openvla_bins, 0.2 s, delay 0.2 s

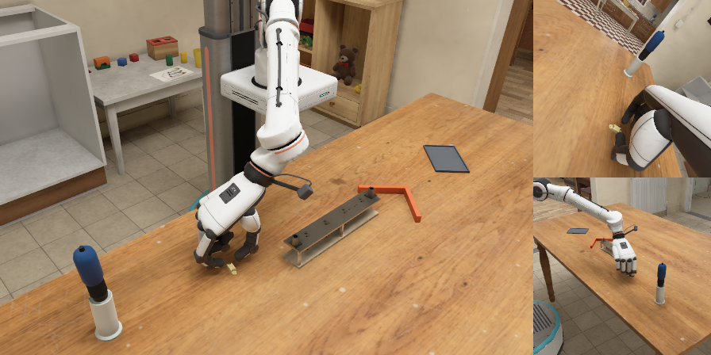R -79 180 1008, -2 83 55, -88 25 -40, 10, tips 24 44 155, 25 89 156, 9 62 106, -14 57 94, -30 55 84. Base. Camera 717, 1 -84 -55

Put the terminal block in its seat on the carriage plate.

128 131 130 128 128 128 19 128 128 128 128 128 128 128 128 128 128 128 128 128 128 128 128 128 128
